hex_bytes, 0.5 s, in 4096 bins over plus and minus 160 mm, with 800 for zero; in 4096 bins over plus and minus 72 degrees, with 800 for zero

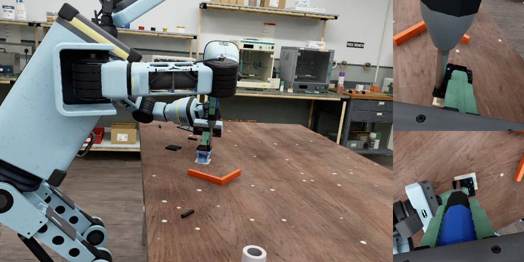R 76 226 1282, 0 100 0, -18 0 -98, 33. L 53 358 1280, -15 48 -87, -98 1 18, 0. Base. Camera 422, 2 23 97, 100 -7 0

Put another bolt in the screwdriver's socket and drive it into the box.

7F8808649800800800FCF8358047DA800800800FFF800800800
